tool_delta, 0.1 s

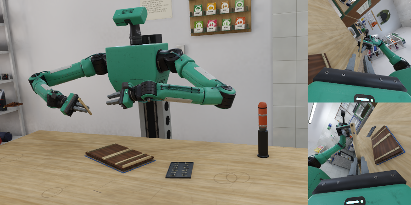R -369 327 1622, 87 21 -44, -45 69 -57, 9. L -228 271 1517, -90 21 38, 14 -69 71, 25. Base. Camera 528, -1 19 98, 100 8 0

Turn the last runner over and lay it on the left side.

R513481539512511500491 L501506528487509501500
